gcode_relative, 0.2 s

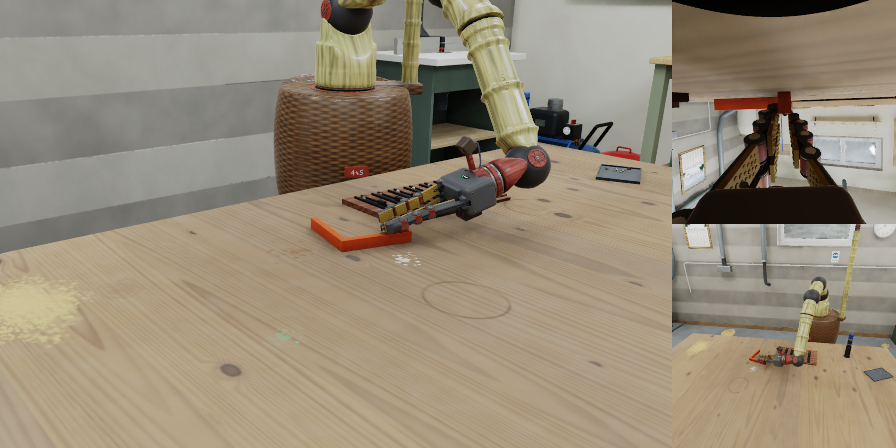R 745 -49 37, 21 -94 -28, 97 22 -1, 11. Base. Camera 1772 -334 389, -93 17 -32, 17 98 2

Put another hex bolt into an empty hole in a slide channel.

G91 G1 X1.0 Y-2.4 Z-1.6 A0.4 B0.0 C-0.2 S10.5
